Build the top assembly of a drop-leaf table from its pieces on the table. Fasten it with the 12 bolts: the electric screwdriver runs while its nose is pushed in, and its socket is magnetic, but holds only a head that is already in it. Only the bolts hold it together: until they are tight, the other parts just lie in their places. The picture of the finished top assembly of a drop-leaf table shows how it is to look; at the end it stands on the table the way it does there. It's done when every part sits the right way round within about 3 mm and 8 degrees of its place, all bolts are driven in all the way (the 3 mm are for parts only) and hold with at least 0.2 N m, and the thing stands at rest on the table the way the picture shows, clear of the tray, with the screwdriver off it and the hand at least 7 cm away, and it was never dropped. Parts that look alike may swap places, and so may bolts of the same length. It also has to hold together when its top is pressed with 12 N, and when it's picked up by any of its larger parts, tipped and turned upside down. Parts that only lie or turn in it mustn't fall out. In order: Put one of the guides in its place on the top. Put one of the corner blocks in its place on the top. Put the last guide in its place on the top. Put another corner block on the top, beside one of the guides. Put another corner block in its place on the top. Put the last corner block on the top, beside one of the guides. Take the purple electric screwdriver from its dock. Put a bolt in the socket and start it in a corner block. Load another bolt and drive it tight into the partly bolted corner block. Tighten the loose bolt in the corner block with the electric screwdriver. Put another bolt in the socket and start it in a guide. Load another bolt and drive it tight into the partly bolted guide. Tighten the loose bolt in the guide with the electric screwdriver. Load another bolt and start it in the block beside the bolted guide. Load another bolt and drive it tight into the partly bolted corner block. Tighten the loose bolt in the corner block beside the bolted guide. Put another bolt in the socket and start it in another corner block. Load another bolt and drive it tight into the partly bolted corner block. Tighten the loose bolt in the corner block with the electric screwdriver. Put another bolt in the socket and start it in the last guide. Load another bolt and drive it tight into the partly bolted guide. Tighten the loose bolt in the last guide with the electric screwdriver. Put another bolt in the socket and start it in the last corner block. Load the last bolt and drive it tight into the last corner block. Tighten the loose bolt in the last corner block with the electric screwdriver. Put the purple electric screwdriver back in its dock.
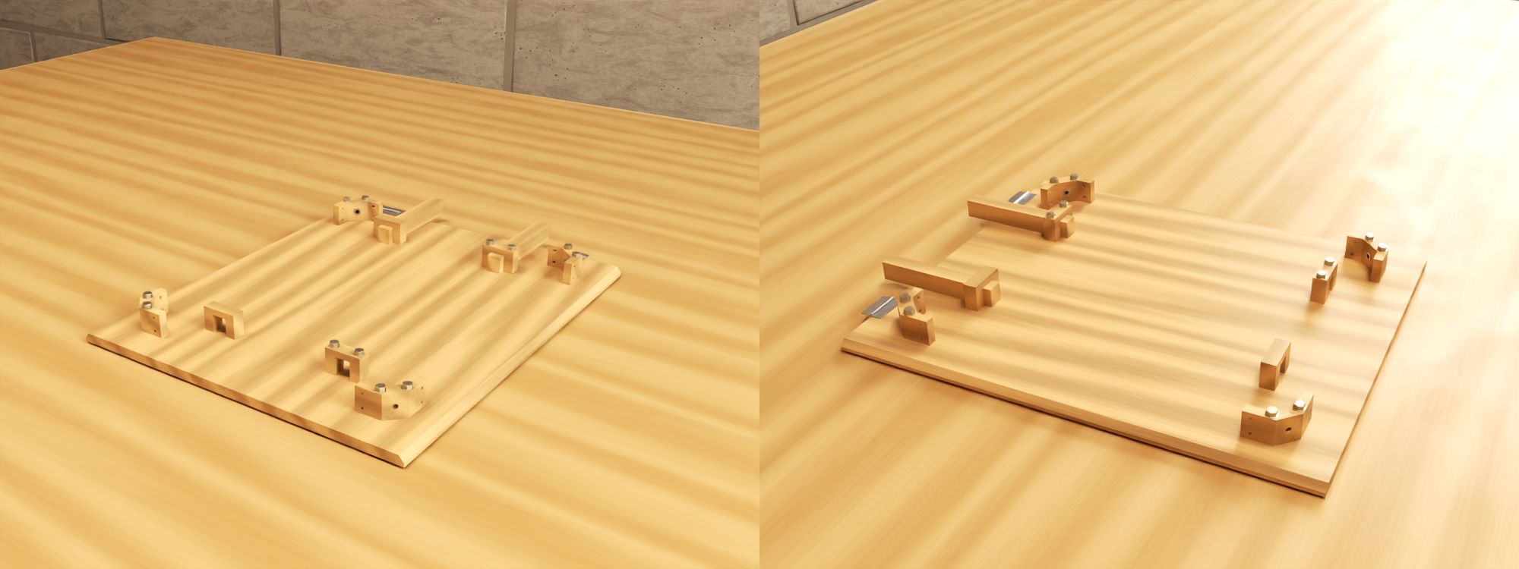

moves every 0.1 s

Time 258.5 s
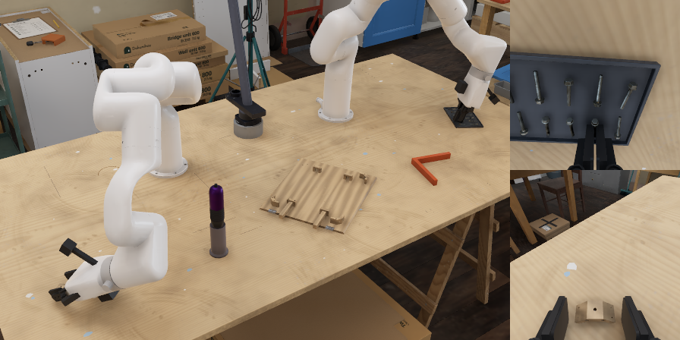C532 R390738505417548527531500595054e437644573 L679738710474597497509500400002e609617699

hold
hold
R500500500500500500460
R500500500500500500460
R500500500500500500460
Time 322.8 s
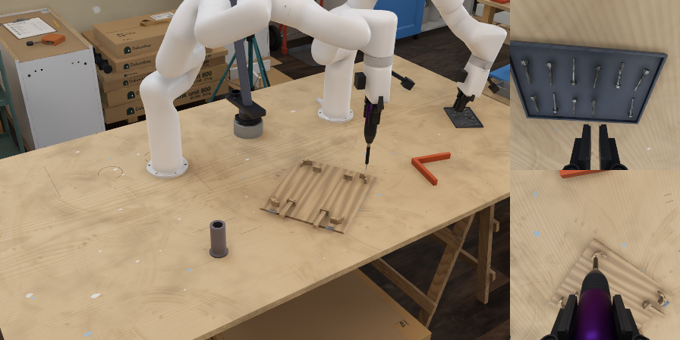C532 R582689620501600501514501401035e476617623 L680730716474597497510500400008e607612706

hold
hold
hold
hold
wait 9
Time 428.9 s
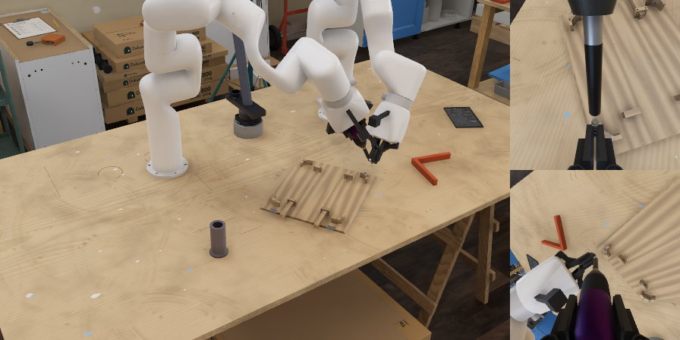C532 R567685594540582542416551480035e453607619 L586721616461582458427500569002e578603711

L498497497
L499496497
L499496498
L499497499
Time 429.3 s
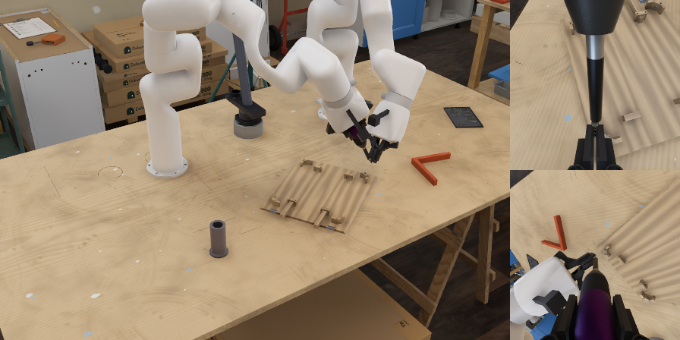C532 R567685594540582542416551480035e453607619 L586719615461582458427500568002e578603712

L499498499
hold
L499499499
L500499499
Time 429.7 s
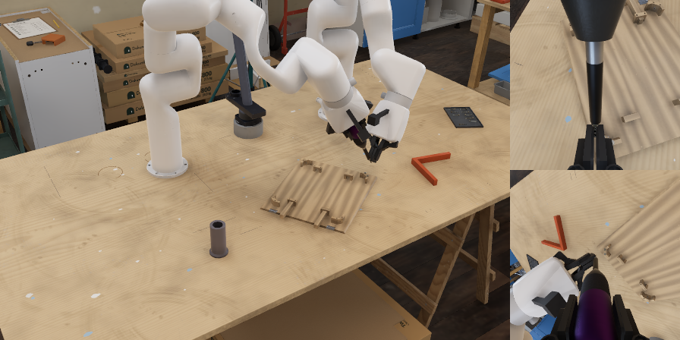C532 R567685594540582542416551480035e453607619 L585719614461582458427500569002e578603712

L500498499
L500498499
L499498499
L499498499
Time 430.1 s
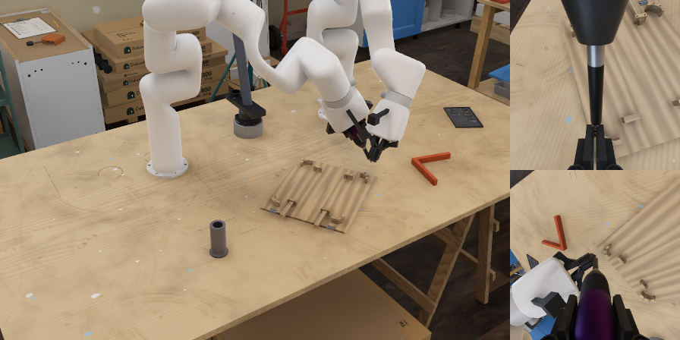C532 R567685594540582542416551480035e453607619 L585718614461582458427500568002e577603712

L498497499
hold
hold
hold
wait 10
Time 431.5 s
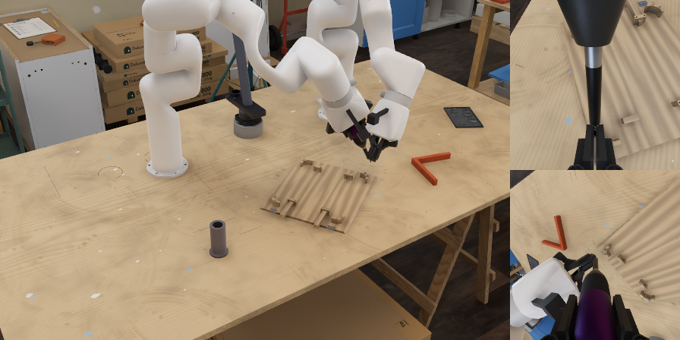C532 R567685594540581542416551480035e453607619 L585718614461582459427500569002e577603713

R500501501498496497500
R501501501495490494500
R501501501493484492500
R501501501491480490500
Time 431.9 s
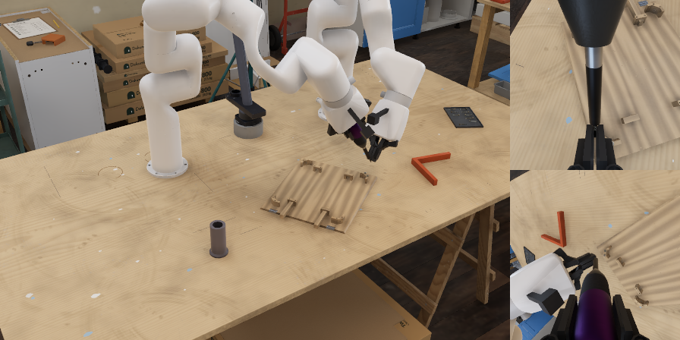C532 R567685594539582542423555467035e453607619 L585718614461582459427500568002e577603713

R500501501490479489500
R500499501490479489500
R500499501490478489500
R500500500490478489500
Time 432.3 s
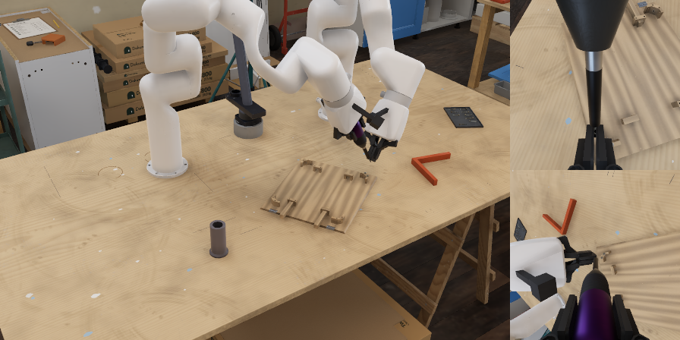C532 R567685594539582542447558438035e453607618 L585718614461582458427500569002e577603713

R500500500490478489500
R500500501490478488500
R500499501490479489500
R501499501491480490500
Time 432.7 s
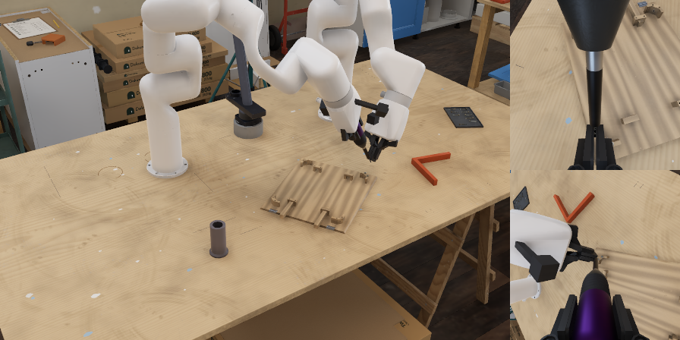C532 R567685594539582543479553418035e453607618 L585718614461582458427500569002e577603713

R501499501491481491500
R500500500493482491500
hold
R500500500502502501500
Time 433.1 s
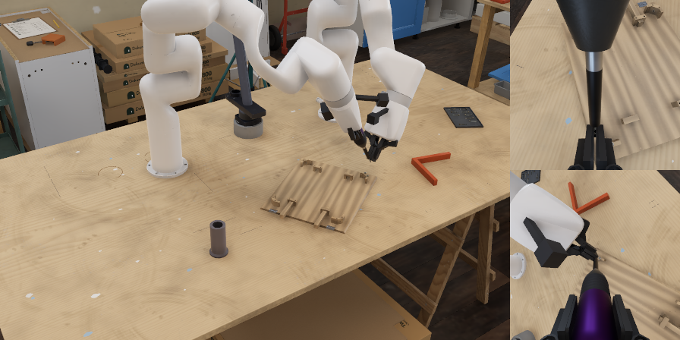C532 R567685594539582543505545411035e453608617 L585718614461582458427500569002e577603713

R500499501503507504500
hold
hold
hold
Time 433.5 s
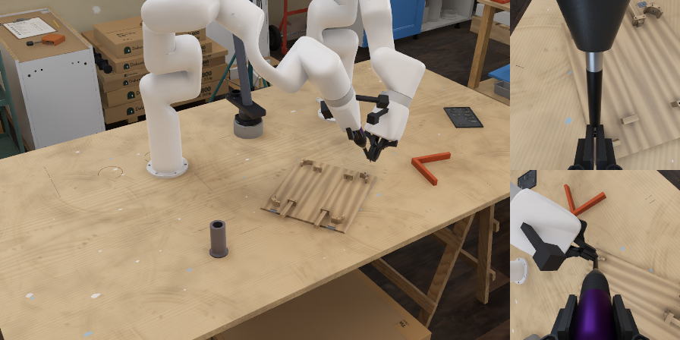C532 R567685595539582542497547412035e453608618 L585718614461582458427500569002e577603713

hold
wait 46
L500500499500500500514
L500500499500500500506
hold
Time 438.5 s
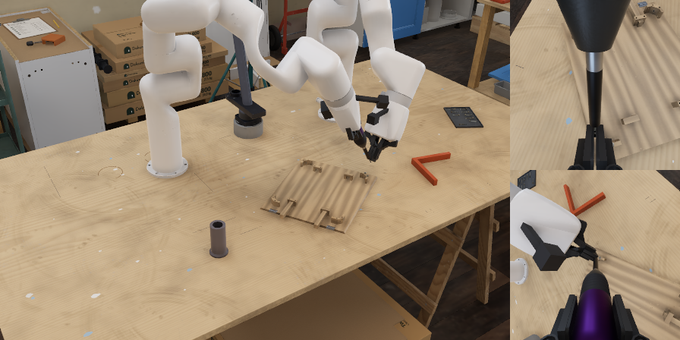C532 R567685594539582542497547412035e453608618 L585718614461582459427500569002e577603713

L500500500
hold
hold
R500498498 L500500501
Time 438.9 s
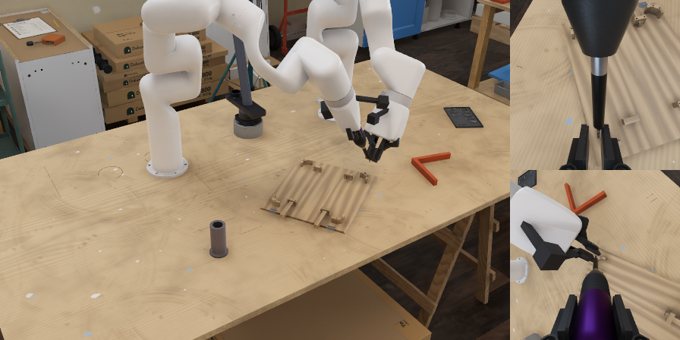C532 R567685595538582543498547412035e453608618 L585718614461582458427500569012e577603713

R499494496 L502497503
R496490496 L506492506
R491487502497500502500 L514489515503496502500
R486489514493500506500 L521491525507490504500
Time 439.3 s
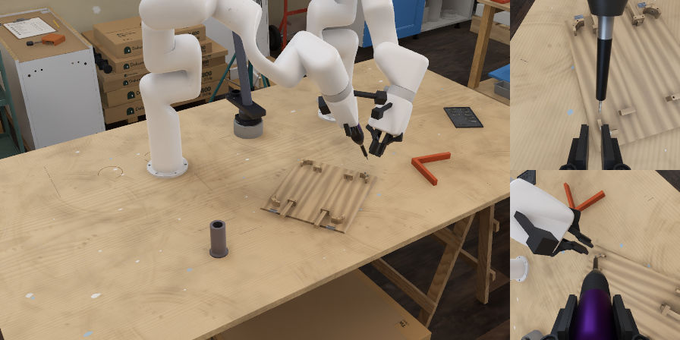C532 R564681595537584540496545411035e451607620 L589714618461583459425497566012e577602717

R485494528490500509500 L528497534511485506500
R484499536487500511500 L532501540513482508497
R484502540486500513500 L535503543514479509505
R484502541486500513500 L536504542515479508500
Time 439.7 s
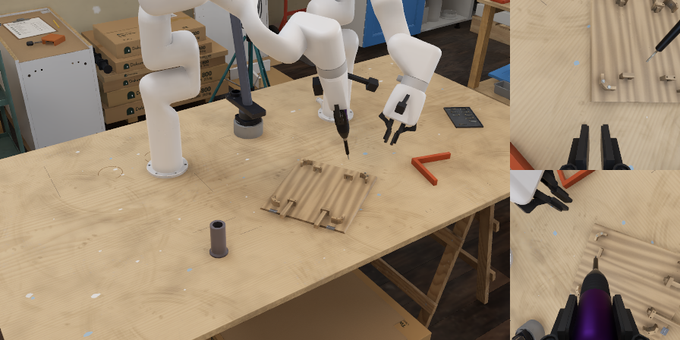C532 R558681610522595524490527404035e447603632 L602715634462585464411478541008e577602725

R485502540486500512500 L537503541515479507500
R485504541486499512500 L538503542516478507500
R487508537488499511500 L536502541515478507500
R489512531490500510500 L536502541514478506500
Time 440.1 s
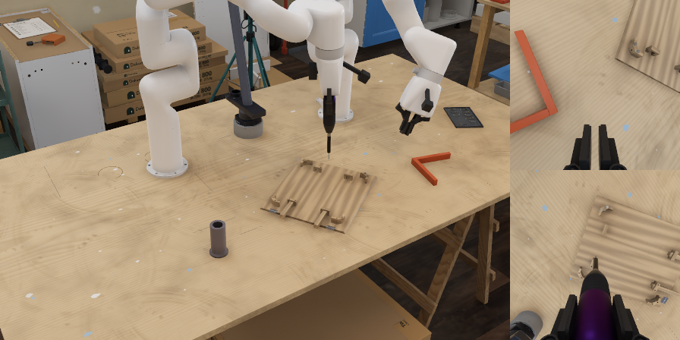C532 R552684625505600506488506401035e445603639 L618716651464589471407464505007e576602729

R492514521494500507500 L536501543514478505500
R496513512497500503500 L535500544515478505500
R498509503499500501500 L536499544515477505500
R500503501 L535500542514477504500
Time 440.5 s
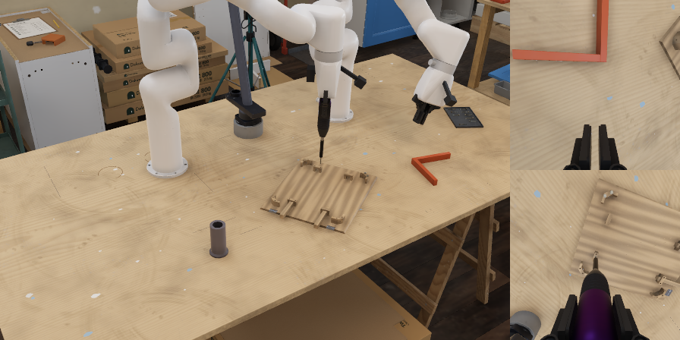C532 R551689630500600501487501401035e447603638 L633716669467592478414461467007e577602730

L536501541514477504500
L537502540514477503500
L536503540514477503500
L536503540514477502500
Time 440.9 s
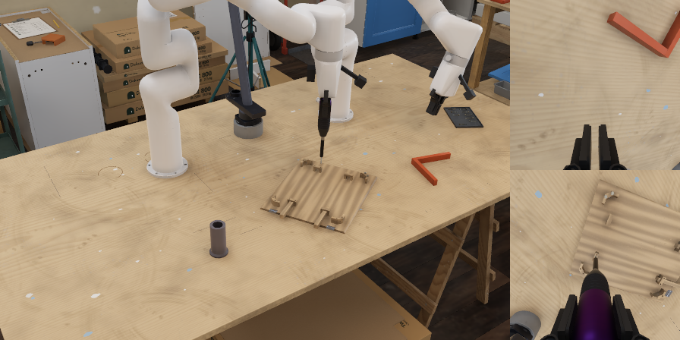C532 R551689630500600501488501401035e447603638 L648717686469594485432467434007e581602727

L536504541514477502500
L537505543513476501500
L535507542513477501500
L537509543513476500500
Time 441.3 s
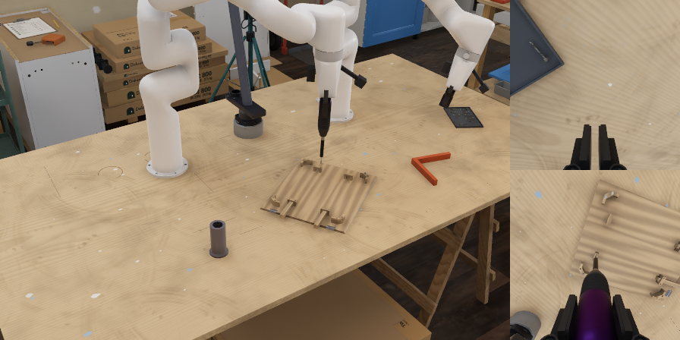C532 R551689630500600501488501401035e447603638 L663719703471595493460481410007e590604721

L536511541512477500500
L535512542512477499500
L530514535510481499500e527512483
L525516528509484499500
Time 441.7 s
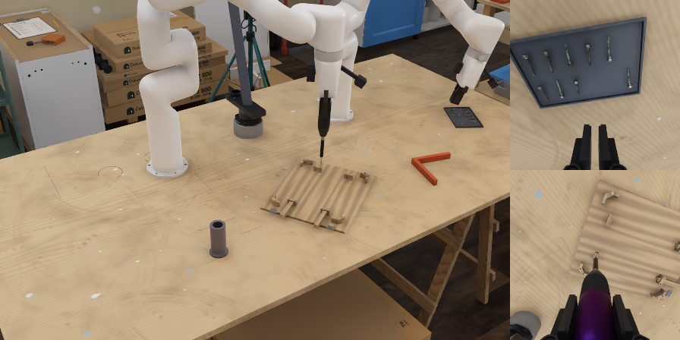C532 R551689630500600501488501401035e447603638 L677725719473596499490496401007e602608715

L515516515505490499500
L507515507503495499500
L501510502
hold
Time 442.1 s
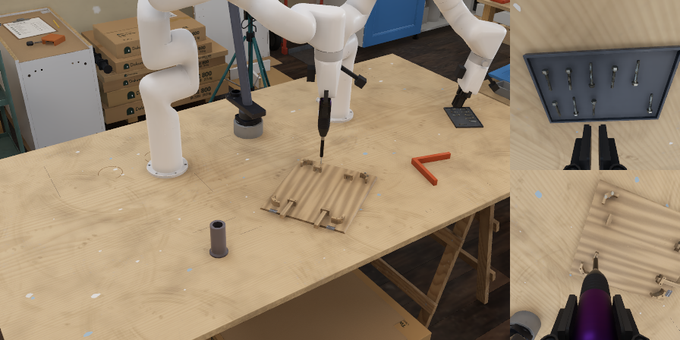C532 R551689630500600501488501401035e447603638 L680730722473596501497500400007e608612711

hold
hold
L500500499
hold
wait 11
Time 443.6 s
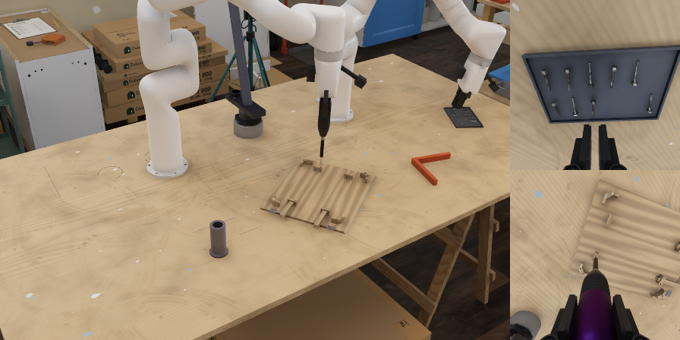C532 R551689630500600501488501401035e447603638 L680730722474597501496500400007e608611711

hold
hold
hold
hold
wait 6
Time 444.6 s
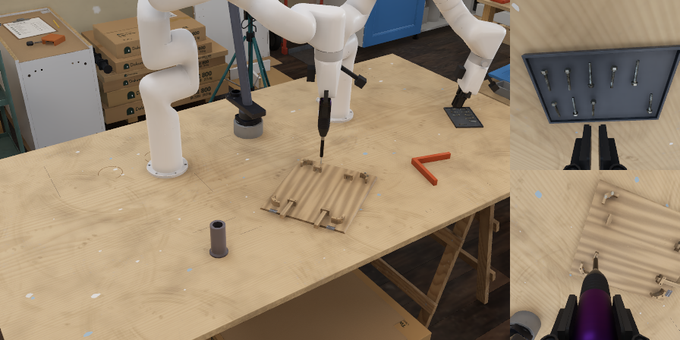C532 R551689630500600501488501401035e447603638 L680730722474597501496500400007e608611711

hold
hold
hold
hold
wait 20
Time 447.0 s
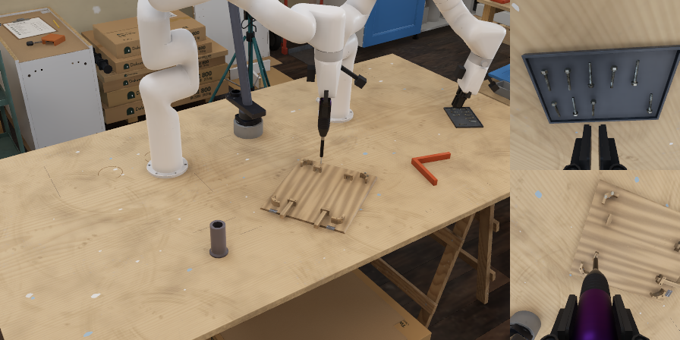C532 R551689630500600501488501401035e447603638 L680730722474597501496500400007e608611711

hold
hold
hold
hold
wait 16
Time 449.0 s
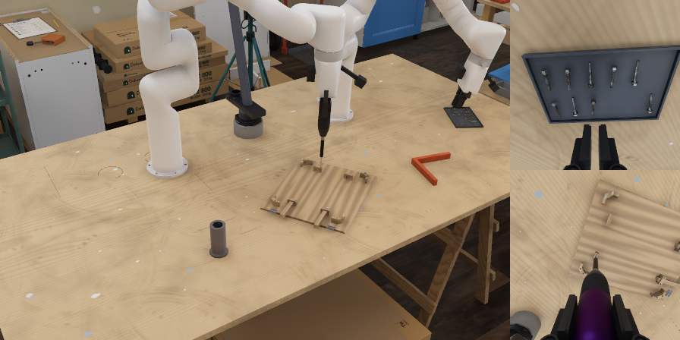C532 R551689630500600501488501401035e447603638 L680730722474597501496500400007e608611711

hold
hold
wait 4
R500500499 L499504500
R500502497 L499509501
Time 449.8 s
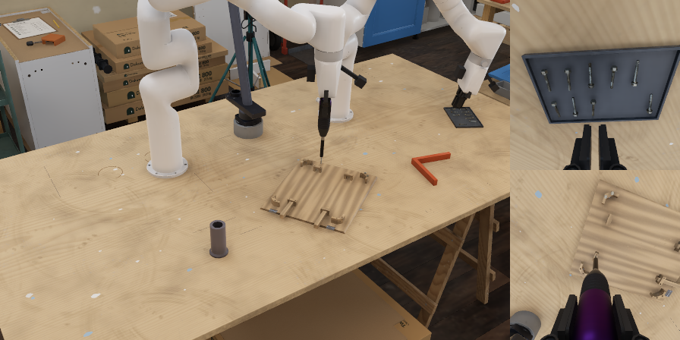C532 R551689630500600501488501401035e447603638 L680730722474597501496500400007e608612711

R500504497 L498514501500501500500
R499504499 L498514501
R499502501 L498512500
R499501501 L499509501
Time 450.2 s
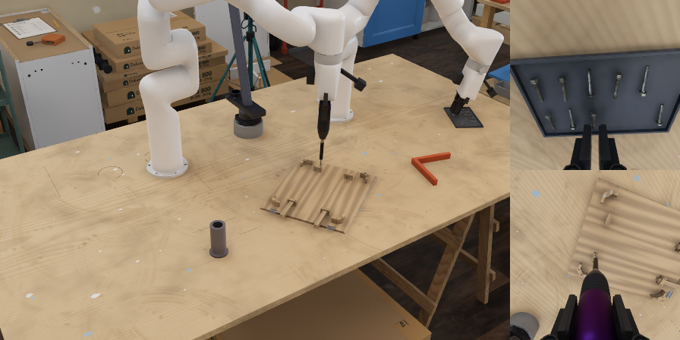C532 R550691629500600501488501401035e447603638 L679736722474596501495500400007e610613710

R500500500 L501505500
R500501500 L500504501
R500501500
R500501500 L500502500
